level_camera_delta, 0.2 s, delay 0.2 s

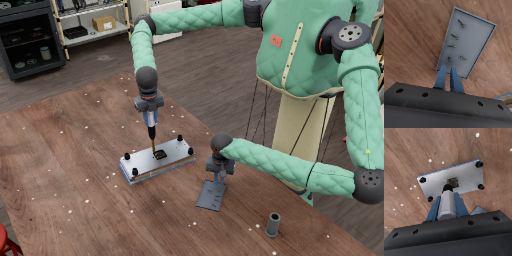R -173 833 1101, 0 100 0, 89 0 45, 29. L 113 1022 932, 0 100 0, -98 0 20, 12. Base. Camera 1061, 0 62 78, 100 0 0

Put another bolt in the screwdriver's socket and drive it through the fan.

R500505500500500500490 L500500500 B500500500
